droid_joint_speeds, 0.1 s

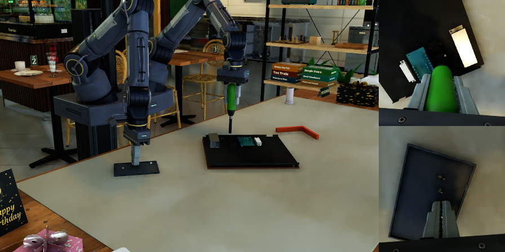R joints -25 59 -46 110 34 24 72, 421 -255 22, -3 -8 -100, -96 28 0, 2. L joints -8 44 6 82 -27 61 -49, 540 126 185, 0 -1 -100, -97 -24 1, 31. Torso joints 530. Base. Camera 1395 -1073 546, -63 71 -30, 75 67 1

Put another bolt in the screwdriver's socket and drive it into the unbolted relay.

[0.11, -0.33, 0.13, 0.02, -0.03, 0.20, -0.20, 1.00, -0.35, -0.04, 0.10, 0.23, -0.03, -0.02, 0.22, 1.00, 0.000, 0.000, 0.000, 0.00]
